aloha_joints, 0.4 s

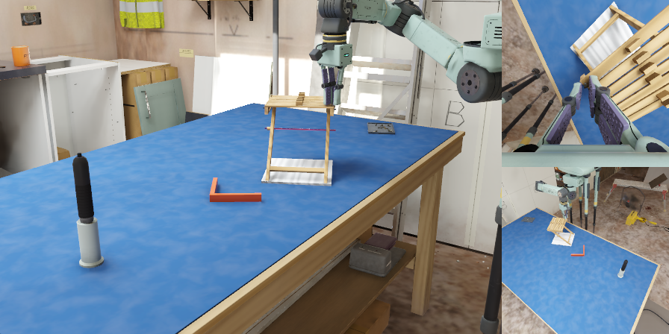R joints 32 113 -73 114 -62 97 13, 567 207 227, -1 -2 -100, 96 -27 0, 12. Torso joints 616. Base. Camera -122 1554 529, 56 -77 -32, -81 -58 -1
[0.551, 1.968, -1.268, 1.995, -1.080, 1.684, 0.229, 0.10, 0.616, 0.000, 0.000, 0.000]

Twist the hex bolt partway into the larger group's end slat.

[0.517, 1.876, -1.219, 1.994, -1.147, 1.772, -0.307, 0.10, 0.616, 0.000, 0.000, 0.000]
